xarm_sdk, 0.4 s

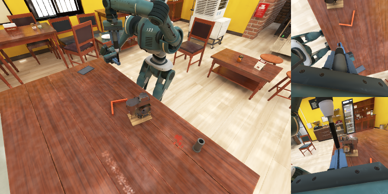R 372 -6 265, 0 99 -10, 100 0 0, 3. L 373 3 429, 1 2 -100, 83 -56 0, 30. Base. Camera 802 780 766, -48 -53 -70, -75 66 1
right.set_servo_cartesian([371.5, -6.1, 265.1, -179.0, -84.1, 89.0])
right.set_gripper_position(22)
left.set_servo_cartesian([372.7, 3.3, 429.5, -179.7, -1.3, 56.3])
left.set_gripper_position(233)
base.move(0.0, 0.0, 0.0)

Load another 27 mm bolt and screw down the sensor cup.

right.set_servo_cartesian([370.3, -5.5, 266.4, -179.2, -84.3, 89.2])
right.set_gripper_position(0)
left.set_servo_cartesian([372.1, 2.3, 428.9, -179.5, -1.0, 22.8])
left.set_gripper_position(3)
base.move(0.0, -0.2, 0.0)
